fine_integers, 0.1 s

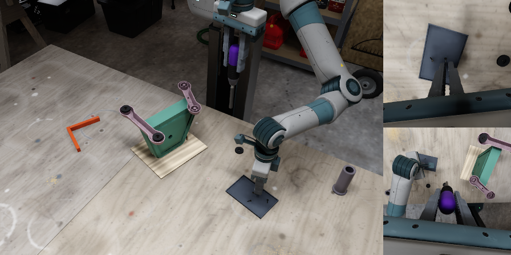R 510 285 430, 0 0 -100, -16 -99 0, 33. L 565 443 34, -1 3 -100, -98 -19 0, 8. Base. Camera 1257 616 976, -61 -38 -70, -53 85 0
50994,28507,43020,-31308,2486,-24,3289,56515,44333,3427,-24130,19878,384,843,0,0,0

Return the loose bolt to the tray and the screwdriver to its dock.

50984,28496,43120,-31305,2482,-25,2299,56487,44333,5638,-24137,19875,388,921,2,0,0
